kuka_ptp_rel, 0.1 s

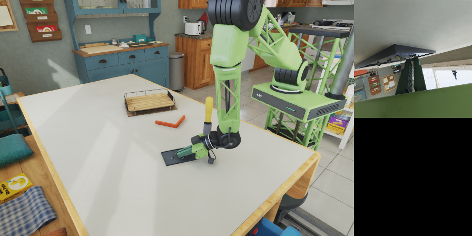R joints -18 60 133 -132 68 11, 772 63 15, 72 -48 -50, 56 83 0, 6. Torso joints 670. Base. Camera 1112 746 600, -39 -79 -47, -89 45 -1

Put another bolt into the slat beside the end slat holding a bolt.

PTP_REL {A1 -0.04, A2 -1.50, A3 0.53, A4 0.33, A5 -0.64, A6 -0.74}
GRIP(0.2)
